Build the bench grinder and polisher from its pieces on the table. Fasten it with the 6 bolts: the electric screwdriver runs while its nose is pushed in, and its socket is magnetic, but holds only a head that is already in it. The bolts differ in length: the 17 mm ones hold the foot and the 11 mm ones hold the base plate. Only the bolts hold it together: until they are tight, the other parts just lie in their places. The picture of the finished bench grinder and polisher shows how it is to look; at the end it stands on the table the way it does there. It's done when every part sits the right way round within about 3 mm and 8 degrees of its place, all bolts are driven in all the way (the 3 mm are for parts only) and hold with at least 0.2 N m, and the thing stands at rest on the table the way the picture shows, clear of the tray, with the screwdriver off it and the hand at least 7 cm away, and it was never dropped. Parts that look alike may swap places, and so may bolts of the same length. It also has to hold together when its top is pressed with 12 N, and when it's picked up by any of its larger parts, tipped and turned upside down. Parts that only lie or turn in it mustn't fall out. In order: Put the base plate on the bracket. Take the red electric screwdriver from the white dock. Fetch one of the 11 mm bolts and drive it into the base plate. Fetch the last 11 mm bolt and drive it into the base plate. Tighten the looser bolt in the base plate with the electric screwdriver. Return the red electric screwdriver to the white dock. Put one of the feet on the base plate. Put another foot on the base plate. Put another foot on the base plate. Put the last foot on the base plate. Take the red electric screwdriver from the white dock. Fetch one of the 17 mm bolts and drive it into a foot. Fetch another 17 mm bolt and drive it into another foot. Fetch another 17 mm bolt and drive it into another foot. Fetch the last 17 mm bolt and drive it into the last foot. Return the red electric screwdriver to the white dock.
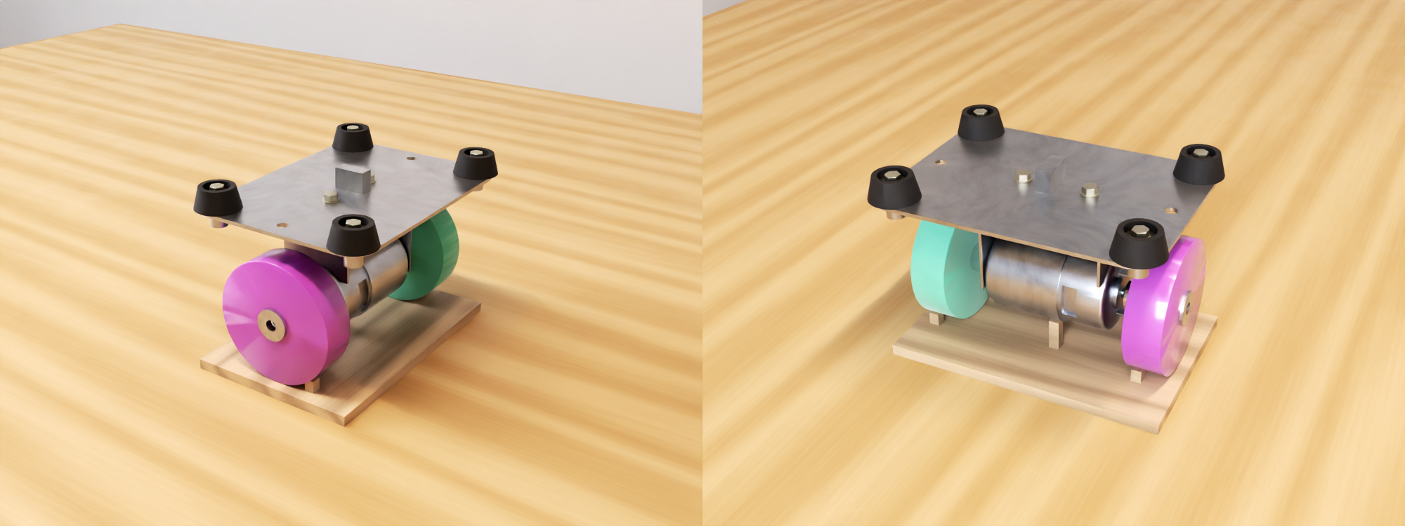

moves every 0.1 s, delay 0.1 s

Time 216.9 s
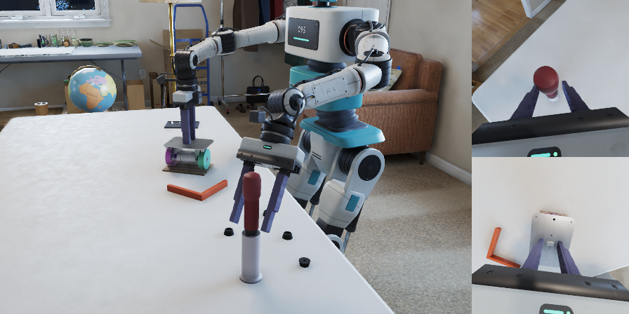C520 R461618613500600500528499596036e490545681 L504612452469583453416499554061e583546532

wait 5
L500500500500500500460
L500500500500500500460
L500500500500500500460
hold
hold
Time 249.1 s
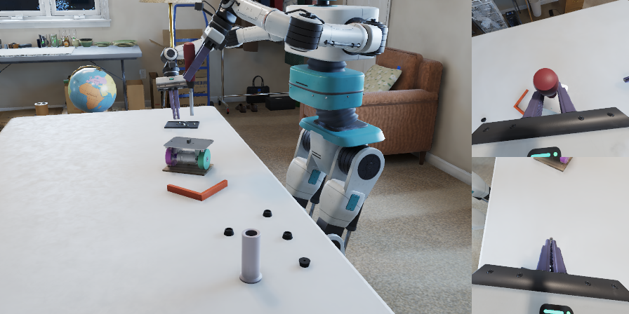C520 R441625708513589457401509490003e500549768 L461566610444583494489499599030e543526557

R514487445482497497500
R513487445482497497500e494509489
R513487446483497497500
R514487447483497497500
R514486448482497497500
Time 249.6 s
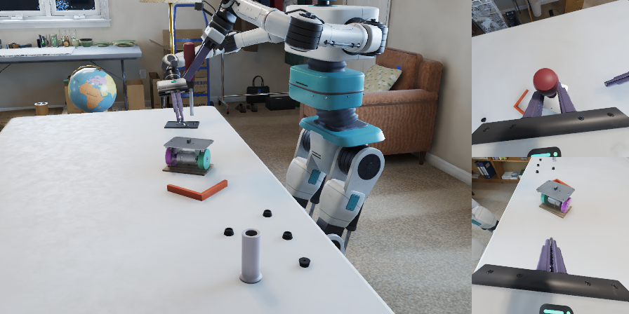C520 R449617674521567429403510480003e497554762 L461566610444583494489499599030e543526557

R513485449481498498500
R513486448482499498500
R514486448482499498500
R513486449482499498500e498521476
R513486450482499498500
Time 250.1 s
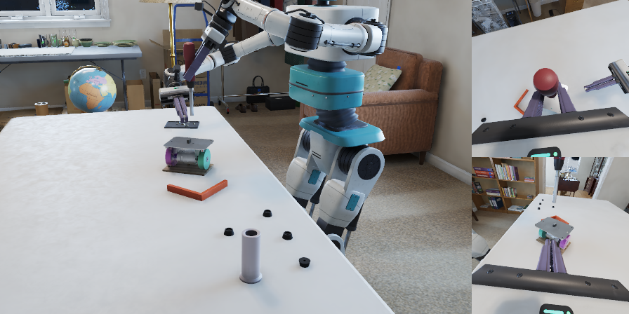C520 R456609645527538411404505473003e495565753 L461566610444583494489499599030e543526557

R512487451483499499500e503528469
R512490454486499499500
R511494458489499499500
R510499464493500499500e505518472
R509502470
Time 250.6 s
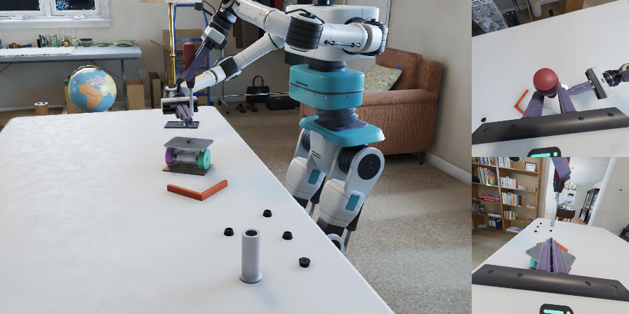C520 R461604620529513405405500470003e496578736 L461566610444583494489499599030e543526557

R507502478
R505501486
R503501493
L500499501
hold
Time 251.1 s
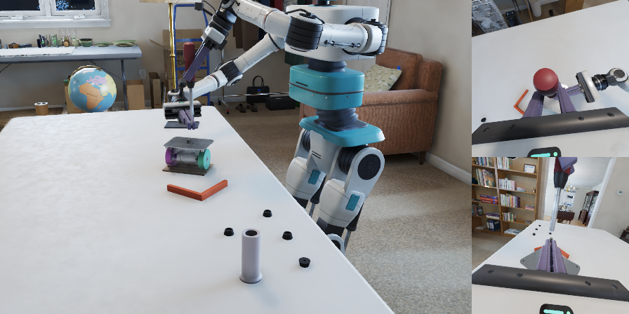C520 R464605611529512405404500471003e497581728 L461566610444583494489499599030e543526557

hold
R500500500
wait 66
L500503500
L499507500
L499509500
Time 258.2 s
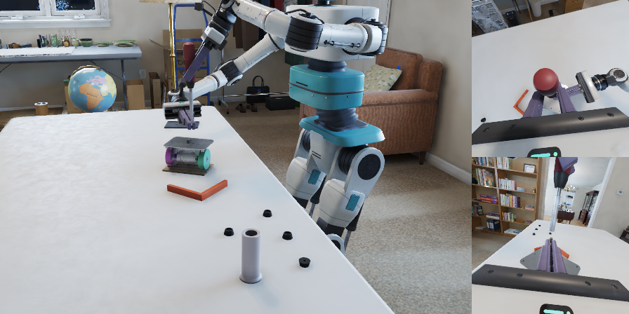C520 R464605611529512405404500471003e497581728 L460567611444583494489499599030e543526557

L499508500
L500506500
L501503500
L500501500
hold
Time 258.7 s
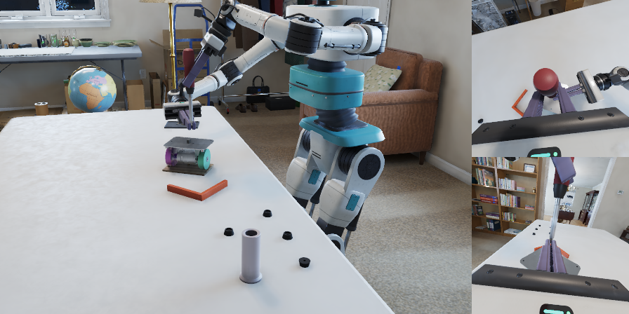C520 R464605611529512405404500471003e497581728 L460571611444583495489499599030e543529557

hold
R500498500499500500500 L501500499
hold
L501501500
L501501501499500500500
